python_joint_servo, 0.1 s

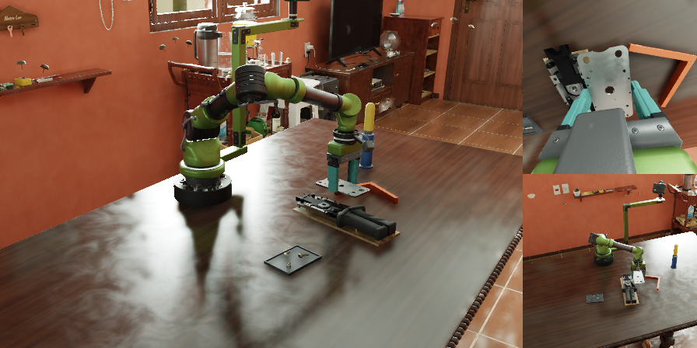R joints 28 57 78 108 -85 83 -122, 366 173 70, 0 0 -100, 18 98 0, 75. Camera 1021 -1156 658, -54 76 -36, 82 58 1
arm.servo_j([0.487, 0.998, 1.355, 1.880, -1.477, 1.457, -2.137])
arm.gripper.move(0.075)

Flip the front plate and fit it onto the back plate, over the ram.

arm.servo_j([0.553, 0.990, 1.375, 1.924, -1.475, 1.447, -2.159])
arm.gripper.move(0.065)
